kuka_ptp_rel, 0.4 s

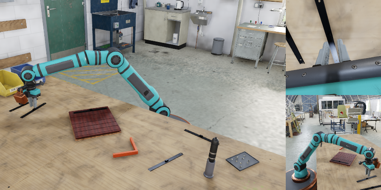R joints 38 34 68 0 76 -50, 786 -575 44, 0 0 -100, -20 98 0, 21. Base. Camera 1670 808 858, -77 -47 -43, -54 84 5

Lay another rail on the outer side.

PTP_REL {A1 0.50, A2 0.00, A3 -0.18, A4 -0.01, A5 0.19, A6 -0.50}
